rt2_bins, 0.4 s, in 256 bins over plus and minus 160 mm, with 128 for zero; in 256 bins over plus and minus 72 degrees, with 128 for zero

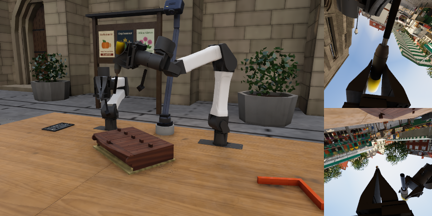R 291 -188 210, 86 51 1, -51 86 0, 2. L 289 -99 375, 3 -96 27, 99 -2 -17, 29. Camera 1119 433 368, -91 -37 -19, -38 93 1

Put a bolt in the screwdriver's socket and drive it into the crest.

0 131 135 115 141 152 131 255 128 128 128 128 128 128 172
